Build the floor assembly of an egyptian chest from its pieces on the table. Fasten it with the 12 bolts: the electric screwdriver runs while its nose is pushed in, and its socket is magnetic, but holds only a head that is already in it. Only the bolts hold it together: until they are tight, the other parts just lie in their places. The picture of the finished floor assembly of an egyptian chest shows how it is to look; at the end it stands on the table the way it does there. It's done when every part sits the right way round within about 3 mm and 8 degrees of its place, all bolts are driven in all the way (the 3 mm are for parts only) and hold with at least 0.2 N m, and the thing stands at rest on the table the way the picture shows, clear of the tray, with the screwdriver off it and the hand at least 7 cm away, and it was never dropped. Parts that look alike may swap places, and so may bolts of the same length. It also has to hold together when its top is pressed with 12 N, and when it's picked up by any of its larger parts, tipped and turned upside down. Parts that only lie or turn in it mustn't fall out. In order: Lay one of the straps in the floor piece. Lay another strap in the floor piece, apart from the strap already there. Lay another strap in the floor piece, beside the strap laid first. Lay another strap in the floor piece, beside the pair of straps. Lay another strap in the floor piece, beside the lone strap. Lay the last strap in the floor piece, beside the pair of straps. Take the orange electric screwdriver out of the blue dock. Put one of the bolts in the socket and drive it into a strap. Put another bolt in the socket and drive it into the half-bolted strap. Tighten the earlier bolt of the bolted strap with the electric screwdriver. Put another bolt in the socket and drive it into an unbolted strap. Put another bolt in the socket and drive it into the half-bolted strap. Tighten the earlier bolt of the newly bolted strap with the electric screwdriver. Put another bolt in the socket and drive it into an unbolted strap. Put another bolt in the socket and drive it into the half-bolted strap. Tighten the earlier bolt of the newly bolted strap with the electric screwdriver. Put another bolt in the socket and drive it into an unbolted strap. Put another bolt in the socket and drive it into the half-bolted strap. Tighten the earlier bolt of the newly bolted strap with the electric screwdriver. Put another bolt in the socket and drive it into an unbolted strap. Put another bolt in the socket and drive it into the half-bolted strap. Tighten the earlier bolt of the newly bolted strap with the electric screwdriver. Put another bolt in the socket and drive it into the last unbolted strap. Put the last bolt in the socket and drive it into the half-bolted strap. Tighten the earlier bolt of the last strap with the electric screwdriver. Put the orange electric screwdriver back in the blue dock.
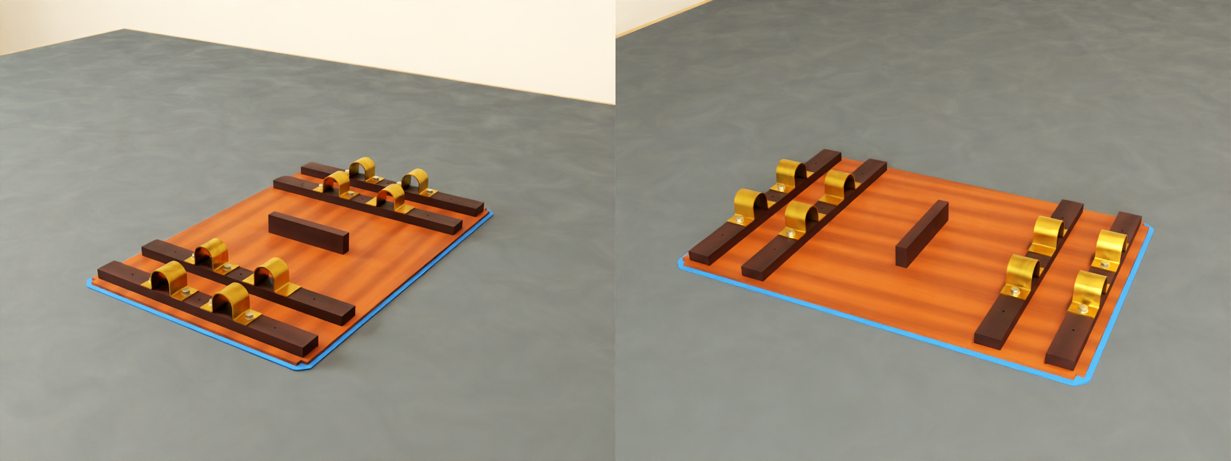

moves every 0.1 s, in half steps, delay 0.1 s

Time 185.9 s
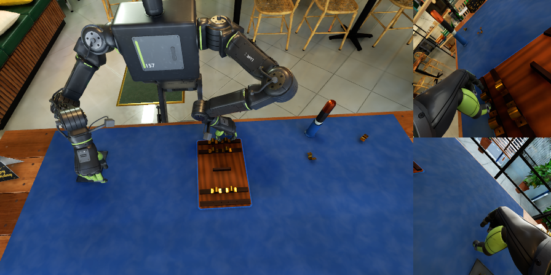C557 R403674323500600500520500402023t516520624i515574626m507543574r490540566l479539559e349660395 L517699373500600502400500495022t515480624i515427625m507457572r490459563l478460555e552611365

L499496501
L500494500r500501501l500500502
L501492501r500501501
L501488501l501501502
